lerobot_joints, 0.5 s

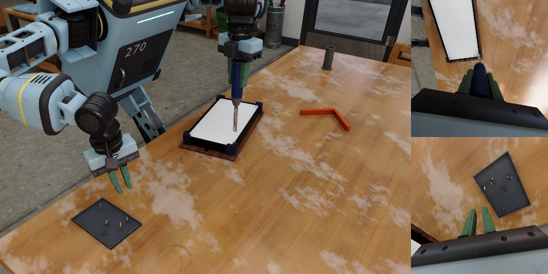R joints 102 80 -82 105 -91 76 46, 454 -448 77, 6 11 -99, -36 -92 -13, 15. L joints 130 -8 -88 56 99 -96 -33, 546 -88 246, 0 -1 -100, 99 -13 0, 30. Torso joints 379. Base. Camera 1008 -854 645, -50 67 -55, 80 60 0
{"right_j1.pos": 101.7, "right_j2.pos": 80.1, "right_j3.pos": -81.9, "right_j4.pos": 105.2, "right_j5.pos": -90.7, "right_j6.pos": 76.0, "right_j7.pos": 45.9, "right_grip.pos": 13, "left_j1.pos": 130.3, "left_j2.pos": -8.0, "left_j3.pos": -88.0, "left_j4.pos": 55.9, "left_j5.pos": 99.1, "left_j6.pos": -96.2, "left_j7.pos": -33.1, "left_grip.pos": 27, "t1.pos": 379.0, "forward.pos": 0.0, "left.pos": 0.0, "turn_left.pos": 0.0}

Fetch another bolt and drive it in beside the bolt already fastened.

{"right_j1.pos": 100.7, "right_j2.pos": 80.0, "right_j3.pos": -81.7, "right_j4.pos": 98.4, "right_j5.pos": -94.3, "right_j6.pos": 80.2, "right_j7.pos": 53.1, "right_grip.pos": 13, "left_j1.pos": 130.4, "left_j2.pos": -8.0, "left_j3.pos": -87.9, "left_j4.pos": 55.9, "left_j5.pos": 99.2, "left_j6.pos": -96.2, "left_j7.pos": -33.1, "left_grip.pos": 0, "t1.pos": 379.0, "forward.pos": 0.0, "left.pos": 0.2, "turn_left.pos": 0.0}
